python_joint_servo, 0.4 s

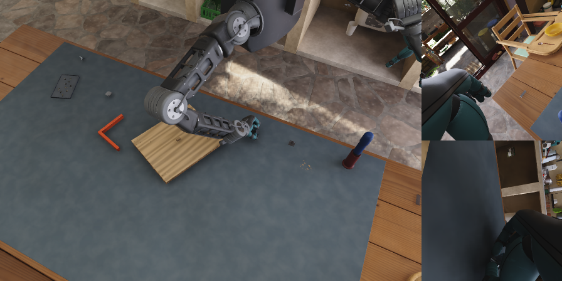R joints 38 80 -107 123 -46 18 7, 184 -194 1, 46 45 -76, -70 72 0, 4, tips 17 33 105, 18 61 107, 7 44 66, -10 42 59. L joints 67 23 -46 114 41 -114 57, 517 73 416, 0 0 -100, -100 0 0, 96, tips 15 12 123, 21 -106 124, 4 -106 125, -13 -107 122. Torso joints 382. Base. Camera 613 -894 1172, -39 38 -84, 70 72 0
right.servo_j([0.668, 1.405, -1.874, 2.155, -0.803, 0.318, 0.115])
right.gripper.move(0.004)
right.move_thumb(0.017, 0.033, 0.105)
right.move_index(0.018, 0.061, 0.107)
right.move_middle(0.007, 0.044, 0.066)
right.move_ring(-0.010, 0.042, 0.059)
left.servo_j([1.170, 0.403, -0.810, 1.986, 0.714, -1.995, 1.002])
left.gripper.move(0.096)
left.move_thumb(0.015, 0.012, 0.123)
left.move_index(0.021, -0.106, 0.124)
left.move_middle(0.004, -0.106, 0.125)
left.move_ring(-0.013, -0.107, 0.122)
torso.move(0.382)
base.move(0.000, 0.000, 0.000)

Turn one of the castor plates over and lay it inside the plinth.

right.servo_j([0.663, 1.400, -1.872, 2.149, -0.798, 0.316, 0.108])
right.gripper.move(0.000)
right.move_thumb(0.017, 0.037, 0.105)
right.move_index(0.018, 0.057, 0.107)
right.move_middle(0.007, 0.044, 0.067)
